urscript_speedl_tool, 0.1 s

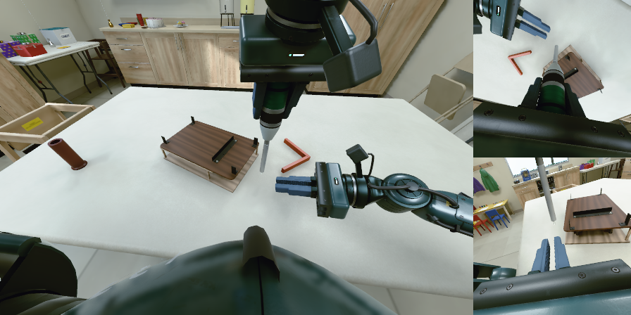R 103 302 214, -93 24 27, 28 0 96, 10. L 58 131 244, -1 94 34, -100 0 -3, 37. Base. Head 6 45. Camera 436, 0 71 71, 100 0 0

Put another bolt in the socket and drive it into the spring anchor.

speedl(in_tool([-0.046, 0.025, -0.158, -0.05, -0.44, 0.20]), a=5) # right
rq_move(227) # right
speedl(in_tool([-0.145, 0.110, 0.082, 0.05, 0.00, 0.11]), a=5) # left
rq_move(254) # left
set_base([0.000, 0.000, 0.00])
set_head([0.00, 0.00])
